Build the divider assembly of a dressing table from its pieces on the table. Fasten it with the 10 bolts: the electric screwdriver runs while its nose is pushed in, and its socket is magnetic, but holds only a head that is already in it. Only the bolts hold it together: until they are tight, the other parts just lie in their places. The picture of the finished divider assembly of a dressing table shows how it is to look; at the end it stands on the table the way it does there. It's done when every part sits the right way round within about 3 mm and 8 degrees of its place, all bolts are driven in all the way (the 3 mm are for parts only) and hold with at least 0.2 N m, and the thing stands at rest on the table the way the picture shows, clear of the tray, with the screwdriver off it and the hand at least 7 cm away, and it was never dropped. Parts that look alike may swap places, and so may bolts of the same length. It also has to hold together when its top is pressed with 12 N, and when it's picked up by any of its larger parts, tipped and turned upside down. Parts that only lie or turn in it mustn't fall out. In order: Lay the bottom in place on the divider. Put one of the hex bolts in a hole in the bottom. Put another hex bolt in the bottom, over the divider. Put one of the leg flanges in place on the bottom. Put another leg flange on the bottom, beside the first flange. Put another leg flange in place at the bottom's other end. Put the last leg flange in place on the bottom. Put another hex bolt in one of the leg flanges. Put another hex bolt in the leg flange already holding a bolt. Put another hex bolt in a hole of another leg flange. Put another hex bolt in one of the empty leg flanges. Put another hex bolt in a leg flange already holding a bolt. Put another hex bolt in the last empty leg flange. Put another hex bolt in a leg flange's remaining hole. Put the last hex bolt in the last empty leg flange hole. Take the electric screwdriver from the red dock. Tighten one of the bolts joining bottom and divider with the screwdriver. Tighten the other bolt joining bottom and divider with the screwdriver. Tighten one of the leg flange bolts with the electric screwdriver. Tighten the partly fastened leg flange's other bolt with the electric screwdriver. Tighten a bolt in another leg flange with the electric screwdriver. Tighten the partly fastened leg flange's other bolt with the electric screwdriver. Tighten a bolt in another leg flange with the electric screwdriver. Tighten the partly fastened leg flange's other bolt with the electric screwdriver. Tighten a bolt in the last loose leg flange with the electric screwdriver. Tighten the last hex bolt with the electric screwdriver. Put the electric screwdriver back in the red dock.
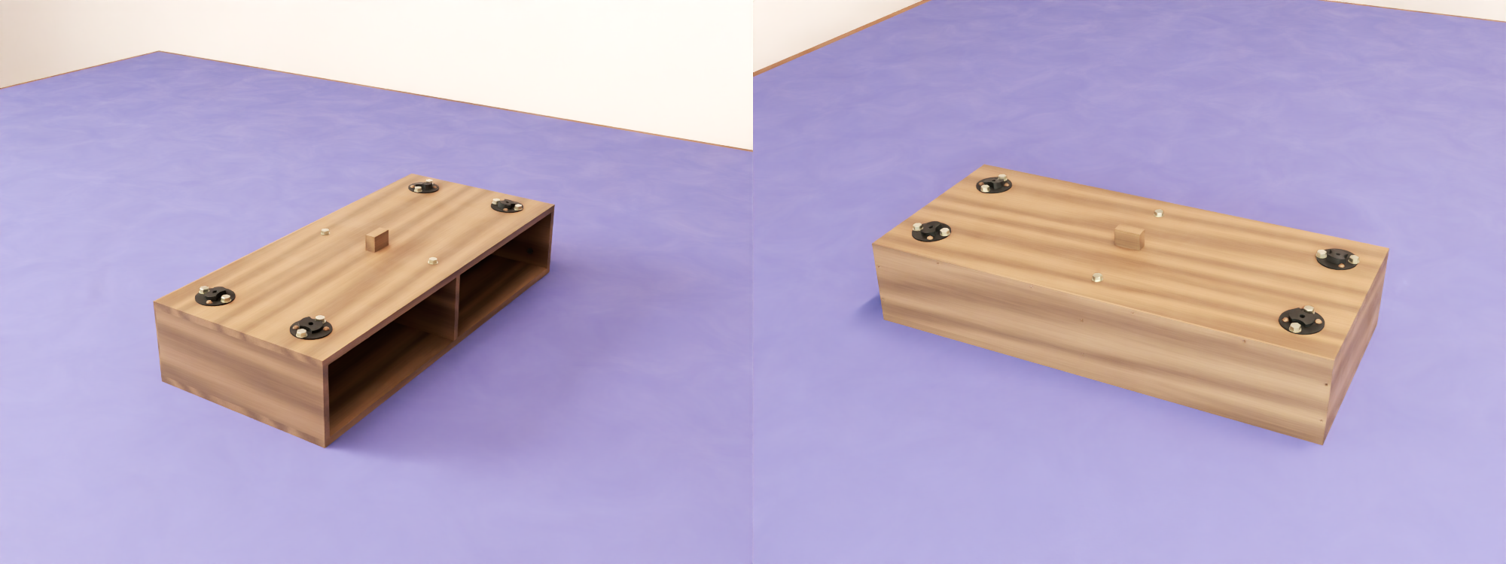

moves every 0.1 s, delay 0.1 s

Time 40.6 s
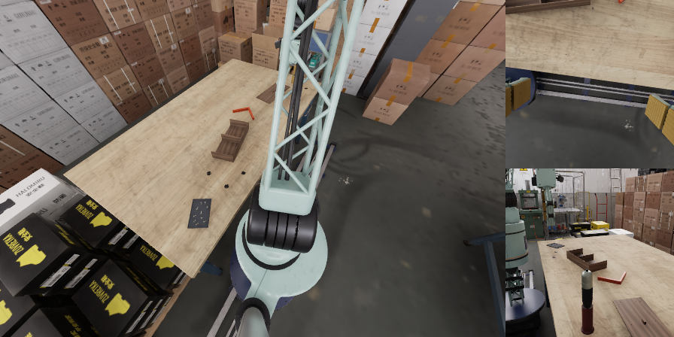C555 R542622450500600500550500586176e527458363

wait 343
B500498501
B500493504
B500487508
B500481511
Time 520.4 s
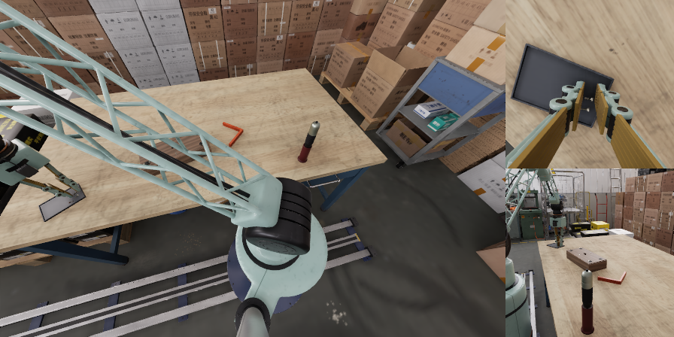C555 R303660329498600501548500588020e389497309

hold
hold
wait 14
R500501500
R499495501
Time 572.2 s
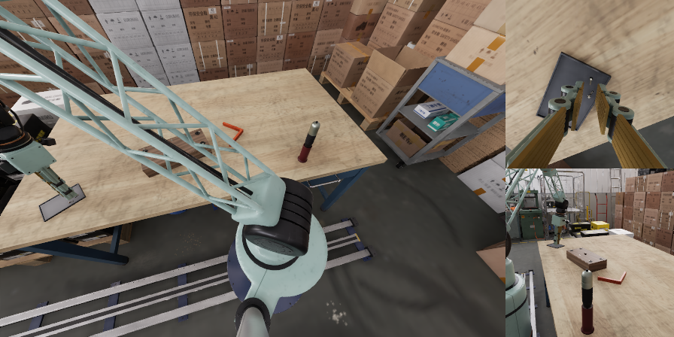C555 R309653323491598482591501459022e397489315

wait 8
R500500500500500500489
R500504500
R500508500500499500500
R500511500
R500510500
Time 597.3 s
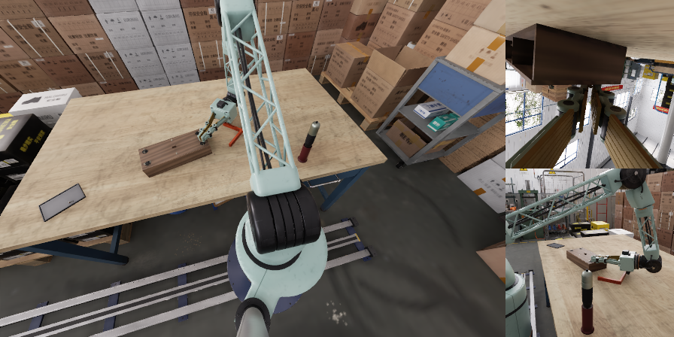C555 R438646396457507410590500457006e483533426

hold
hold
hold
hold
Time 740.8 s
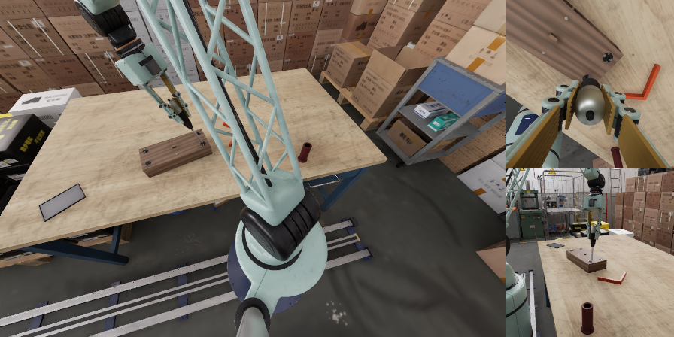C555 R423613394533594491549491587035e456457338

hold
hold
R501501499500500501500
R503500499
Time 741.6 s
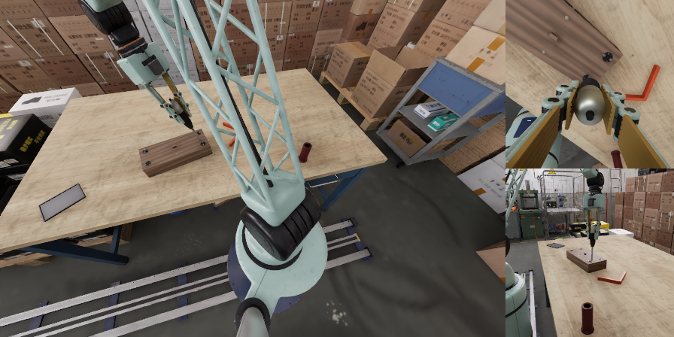C555 R424613393529595493549492587035e459455336

R510498497501500505500
R510498496501500505500
R510498496502500505500
R510499497501500505500
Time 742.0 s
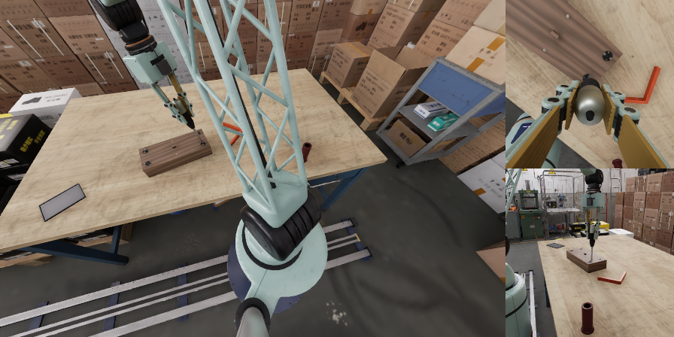C555 R428612392521598495549494587035e467450332

R511499497502500506500
R510499497502500506500
R510499497501500506500
R509500497501500506500
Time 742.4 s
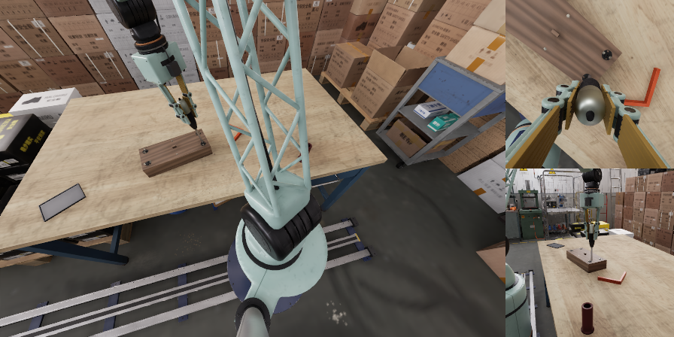C555 R432611391511599498550496587035e475446327

R508500497501500506500
R507500498501500505500
R506500498501500504500
R505501499500501503500
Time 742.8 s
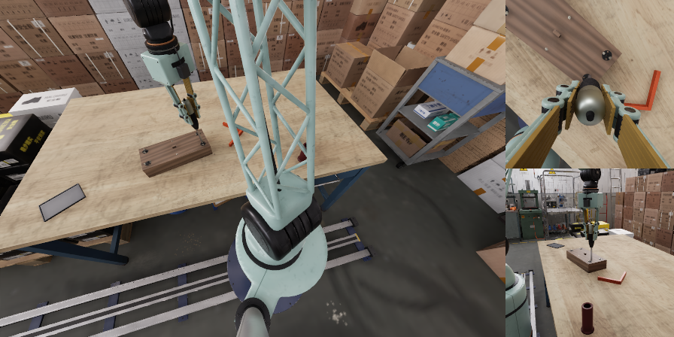C555 R436611390502600501550498587035e482443322

R503501499500501502500
R501501499500500501500
hold
R500501500499500501500
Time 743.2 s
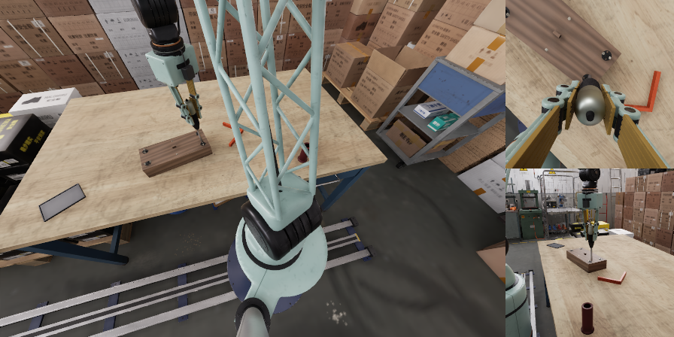C555 R437611389499600502551499586035e485442320

hold
hold
hold
hold
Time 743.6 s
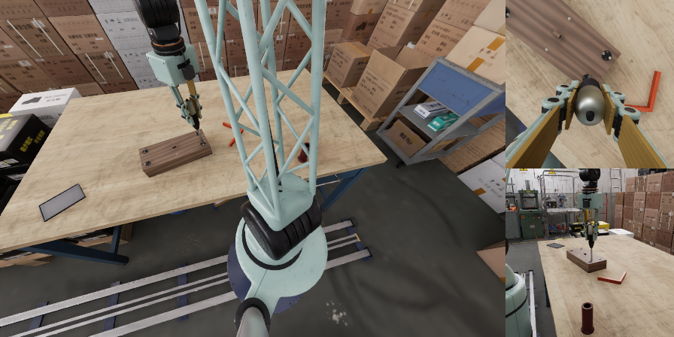C555 R437611389498600502551499586035e485442320

hold
R499502500
R499503500
R499503500
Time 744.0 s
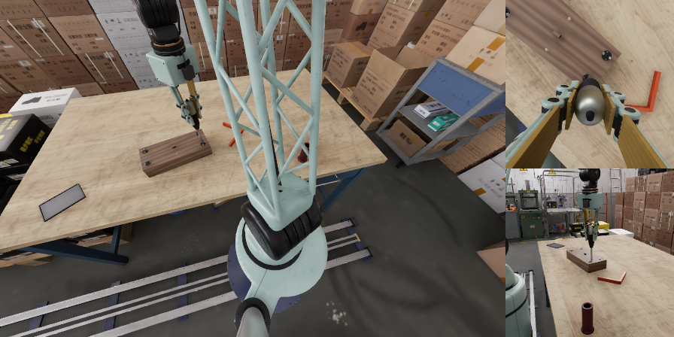C555 R437611389499600502551499586035e485442320

R499503500
hold
R499503500
hold
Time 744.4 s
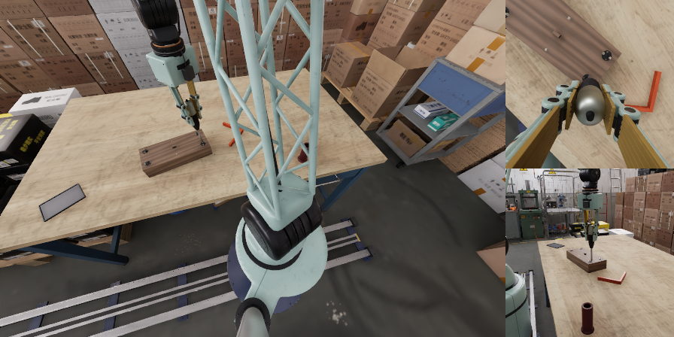C555 R437612389499600502551499586035e484443321

hold
hold
hold
hold
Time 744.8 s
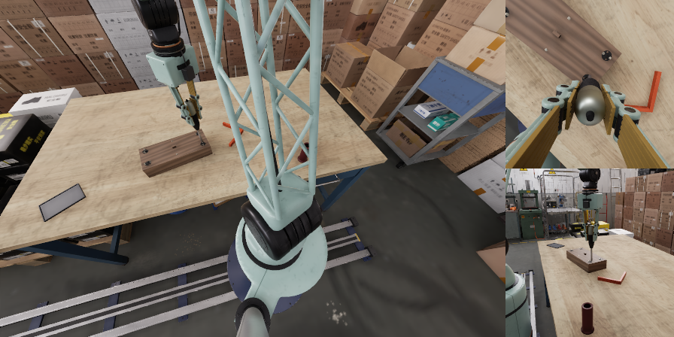C555 R437612389499600502551499586035e484443321

hold
hold
R499503500
hold
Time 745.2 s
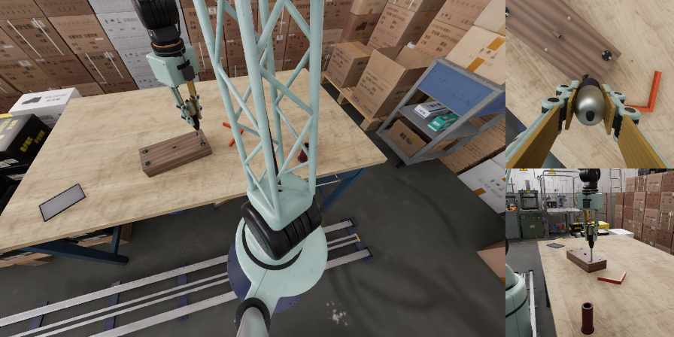C555 R437612389499600502551499586035e484443321

hold
hold
hold
hold
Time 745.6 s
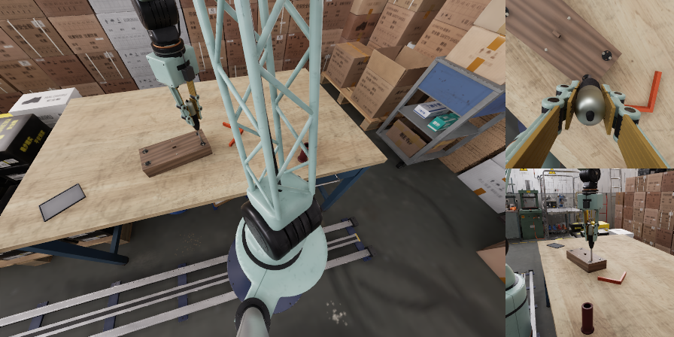C555 R437612389499600502551499586035e484443321

hold
hold
R499503500
hold
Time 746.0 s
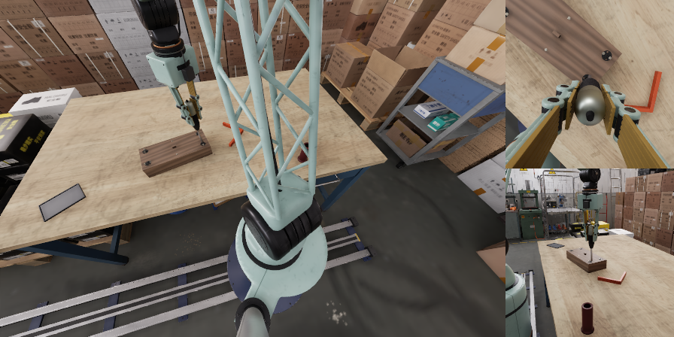C555 R437612389499600502551499586035e484443321

hold
hold
hold
hold
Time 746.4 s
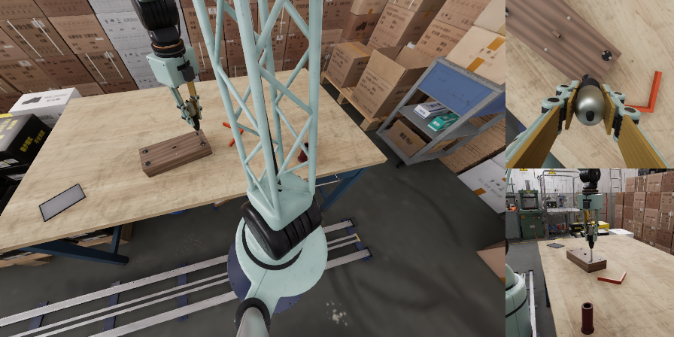C555 R437612389499600502551499586035e484443322

hold
hold
R500503499
hold
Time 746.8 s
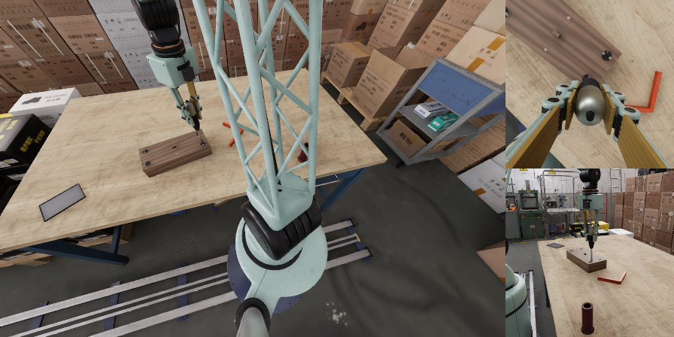C555 R437612389499600502551499586035e484443322

R499502500
hold
R499503500
hold
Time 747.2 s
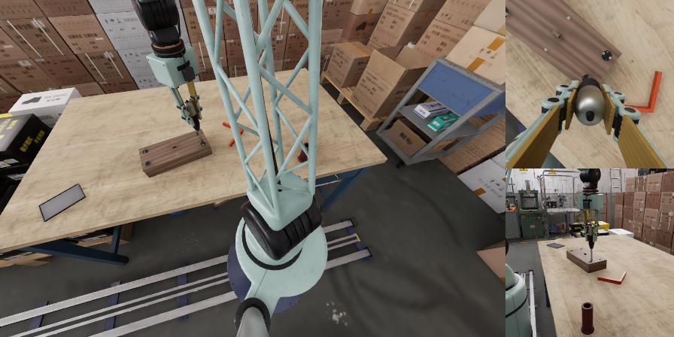C555 R437613389499600501551499586035e484443322

R500502499500500501500
R499502500
R499503500
hold
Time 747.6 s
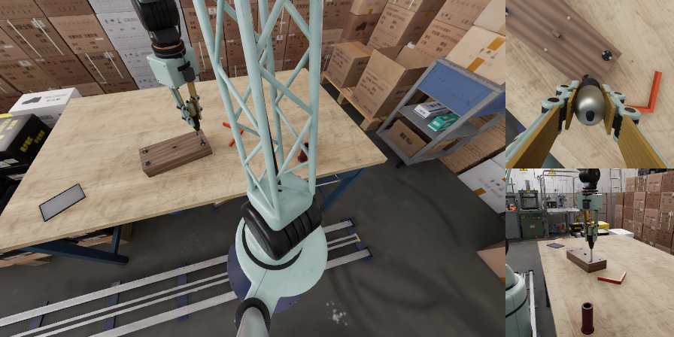C555 R437613389499600502550499586035e484443321

hold
R500503500
R499502500
hold
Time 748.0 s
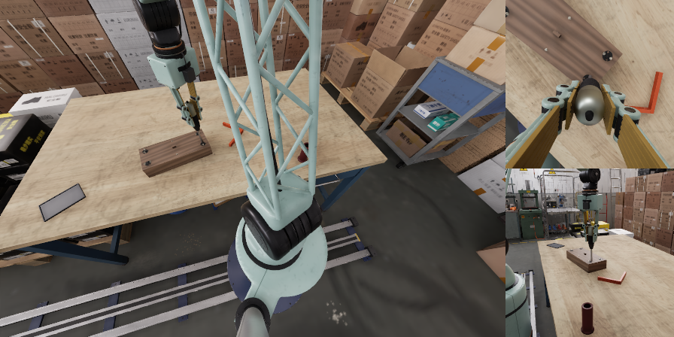C555 R437613389498600502550499586035e484443322

R500503500
hold
R500502500
hold
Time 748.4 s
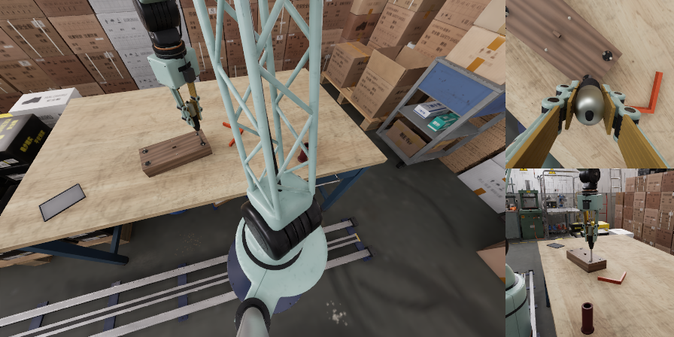C555 R437613389498600502550499586035e484443322

R499503501
hold
hold
hold
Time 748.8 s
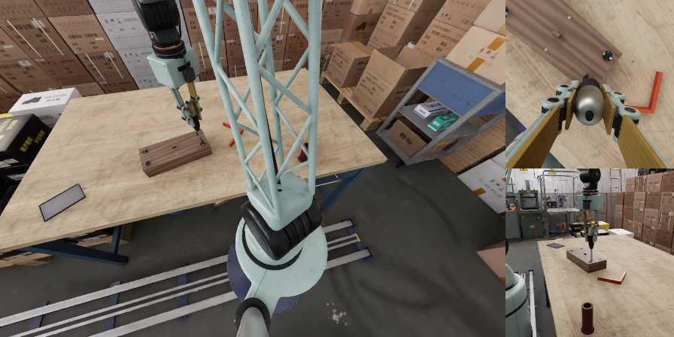C555 R437613389498600501550500586035e484443322

hold
hold
hold
hold
